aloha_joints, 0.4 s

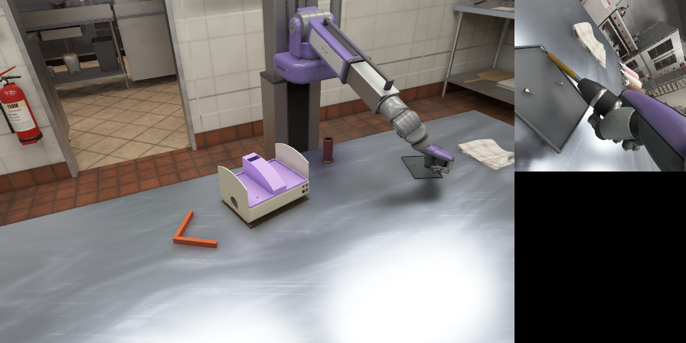R joints -1 72 176 42 -52 -96, 746 107 22, 25 -6 -97, 33 94 3, 0, tips 36 65 102, 19 31 76, 5 29 74, -8 26 68, -19 29 65. Torso joints 682. Base. Camera 1470 -762 711, -80 27 -53, 35 93 -6
[-0.010, 1.253, 0.176, 0.727, -0.911, -1.669, 0.00, 0.036, 0.065, 0.102, 0.019, 0.031, 0.076, 0.005, 0.029, 0.074, -0.008, 0.026, 0.068, -0.019, 0.029, 0.065, 0.682, 0.000, 0.000, 0.000]

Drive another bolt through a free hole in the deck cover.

[-0.016, 1.276, 0.172, 0.677, -0.923, -1.608, 0.00, 0.034, 0.073, 0.098, 0.019, 0.031, 0.055, 0.006, 0.029, 0.072, -0.009, 0.028, 0.053, -0.015, 0.030, 0.062, 0.682, 0.000, 0.000, 0.000]
